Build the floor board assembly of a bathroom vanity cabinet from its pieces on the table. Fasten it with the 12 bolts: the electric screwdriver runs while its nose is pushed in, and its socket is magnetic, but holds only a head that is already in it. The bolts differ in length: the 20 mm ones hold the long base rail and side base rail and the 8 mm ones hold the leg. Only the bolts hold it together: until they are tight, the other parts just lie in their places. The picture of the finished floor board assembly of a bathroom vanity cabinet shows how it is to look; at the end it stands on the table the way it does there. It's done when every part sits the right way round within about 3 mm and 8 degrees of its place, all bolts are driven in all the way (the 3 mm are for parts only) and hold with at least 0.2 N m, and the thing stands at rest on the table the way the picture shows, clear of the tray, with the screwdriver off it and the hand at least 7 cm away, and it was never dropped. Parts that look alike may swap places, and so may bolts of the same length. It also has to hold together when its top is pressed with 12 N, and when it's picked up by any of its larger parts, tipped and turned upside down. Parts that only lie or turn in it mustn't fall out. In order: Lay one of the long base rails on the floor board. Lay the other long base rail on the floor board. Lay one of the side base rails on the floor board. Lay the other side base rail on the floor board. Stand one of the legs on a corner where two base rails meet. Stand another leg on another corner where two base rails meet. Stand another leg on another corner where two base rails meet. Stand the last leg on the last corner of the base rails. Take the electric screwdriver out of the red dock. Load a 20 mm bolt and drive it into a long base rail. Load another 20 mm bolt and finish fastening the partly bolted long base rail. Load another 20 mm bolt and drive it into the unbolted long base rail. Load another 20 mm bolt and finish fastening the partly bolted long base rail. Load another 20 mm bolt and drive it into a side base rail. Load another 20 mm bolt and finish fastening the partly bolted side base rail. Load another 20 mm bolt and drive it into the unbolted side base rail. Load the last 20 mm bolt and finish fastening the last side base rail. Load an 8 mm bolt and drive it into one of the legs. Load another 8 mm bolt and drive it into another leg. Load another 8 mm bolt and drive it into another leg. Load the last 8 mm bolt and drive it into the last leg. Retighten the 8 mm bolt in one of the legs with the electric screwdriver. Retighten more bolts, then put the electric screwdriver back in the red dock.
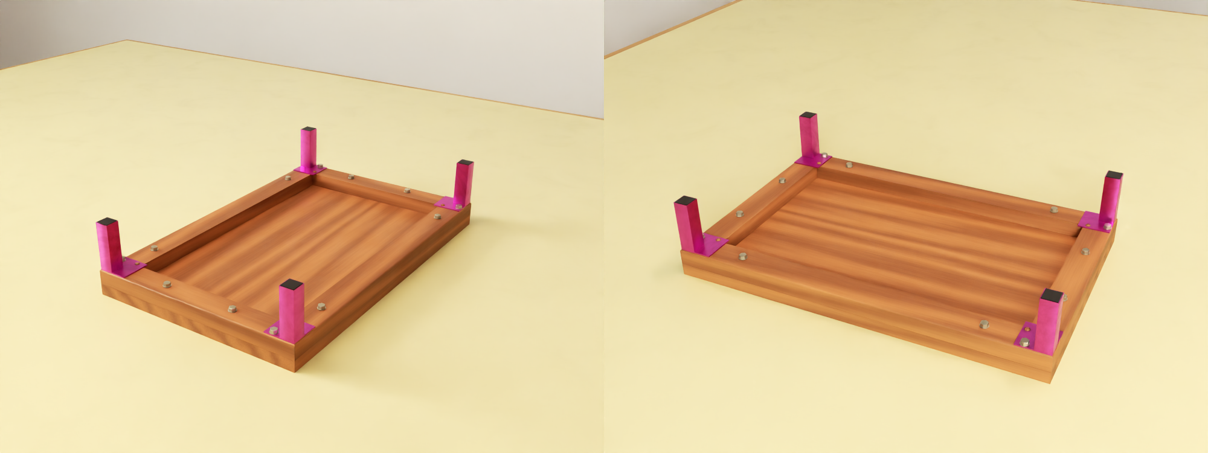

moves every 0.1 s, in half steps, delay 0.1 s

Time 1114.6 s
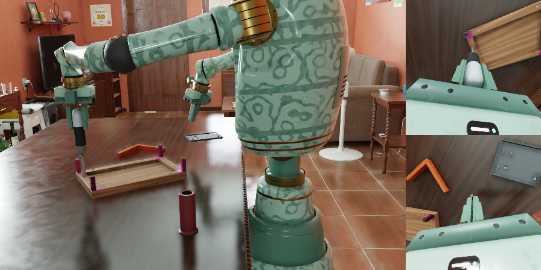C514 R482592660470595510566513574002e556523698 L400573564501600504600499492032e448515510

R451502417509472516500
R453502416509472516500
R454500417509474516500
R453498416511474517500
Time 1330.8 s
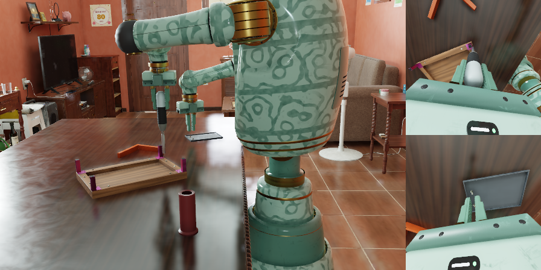C514 R481611696502600498593499536009e551535692 L459569610502600505600499492032e451506538

L499504499
L501504499
L503502500
L503504500
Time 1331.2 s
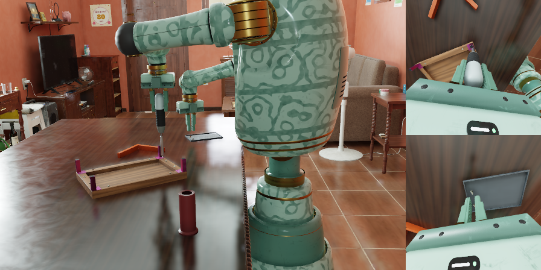C514 R481611696502600498593499536009e551535692 L458570609502600505600499493032e451507537

hold
hold
hold
hold
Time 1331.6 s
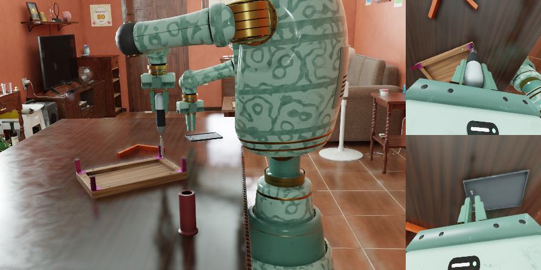C514 R481611696502600498593499536009e551535692 L458570609501600504600499493032e451507537

R500498500
hold
hold
hold
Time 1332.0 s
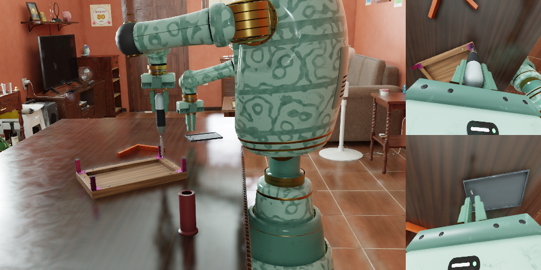C514 R481611696502600498593499536009e551535692 L458570609501600504600499493032e451507537

hold
hold
hold
hold
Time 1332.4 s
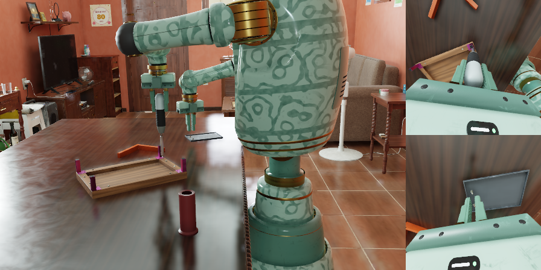C514 R481611696502600498593499536009e551535692 L458570609501600504600499493032e451507538

L501498499
L501494499
hold
L501498499
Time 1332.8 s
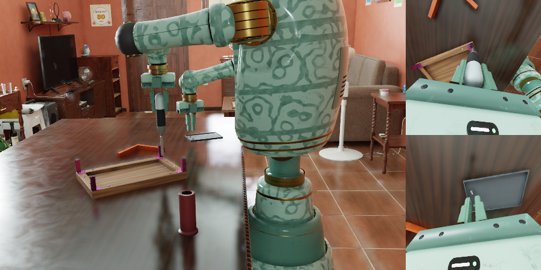C514 R481611696502600498593499536009e551535692 L458570609501600504600499493032e451507537

L500500500
hold
L501496499
L502496496
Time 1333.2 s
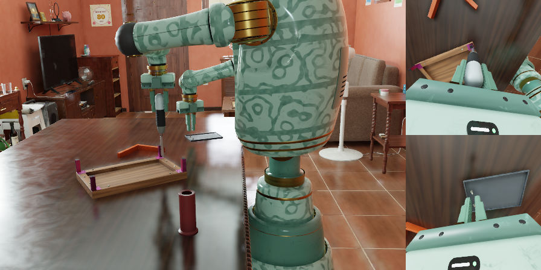C514 R481611696502600498593499536009e551535692 L458570609502600505600499492032e451507537

L503496497
L506498500
L504498502
L500498503
